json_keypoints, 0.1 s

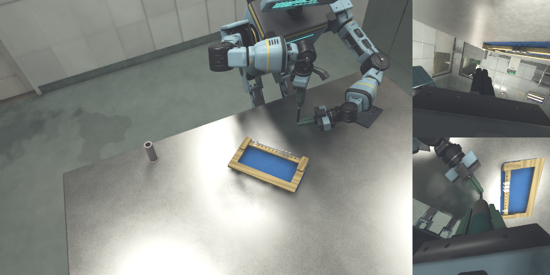R 468 -147 263, 1 1 -100, 72 -69 0, 36. L 473 -136 98, -35 -91 -23, 93 -36 0, 2. Base. Camera 1320 -745 1197, -65 14 -75, 33 93 -12
{"right": {"points": [466.2, -147.7, 383.0, 447.4, -127.3, 263.0, 488.0, -165.9, 263.1]}, "left": {"points": [514.7, -27.1, 125.3, 482.9, -140.0, 98.0, 462.5, -132.2, 98.1]}, "base": [0.0, 0.0, 0.000]}

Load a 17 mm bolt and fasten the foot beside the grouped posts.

{"right": {"points": [465.7, -147.5, 384.7, 460.4, -139.7, 264.6, 474.9, -153.5, 264.8]}, "left": {"points": [514.7, -27.1, 124.4, 489.4, -142.6, 97.0, 456.0, -129.7, 97.1]}, "base": [-0.1, -0.2, 0.000]}
